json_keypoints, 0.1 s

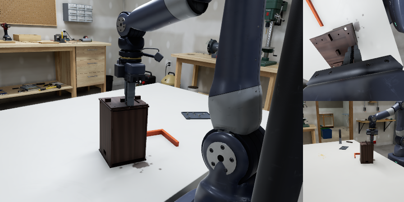R 419 -19 213, 0 0 -100, -94 33 0, 7. Base. Camera -124 472 436, 65 -71 -29, -72 -69 6
{"arm": {"points": [418.9, -19.2, 333.2, 431.4, -23.7, 213.2, 406.3, -15.0, 213.2]}, "base": [0.0, 0.0, 0.000]}

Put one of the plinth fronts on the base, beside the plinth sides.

{"arm": {"points": [419.0, -19.2, 333.0, 438.5, -26.5, 213.0, 399.2, -12.8, 212.9]}, "base": [0.1, 0.1, 0.000]}
